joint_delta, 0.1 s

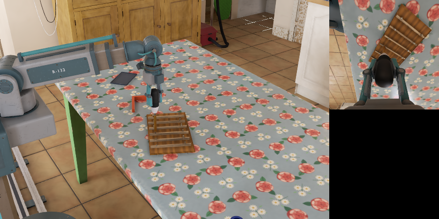R joints 21 97 34 34 0 -98 61, 537 -189 176, 0 0 -100, 99 14 0, 36. Torso joints 605. Base. Camera -124 -1386 914, 44 75 -50, 86 -52 -2

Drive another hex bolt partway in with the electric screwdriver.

R500499500500499501805484
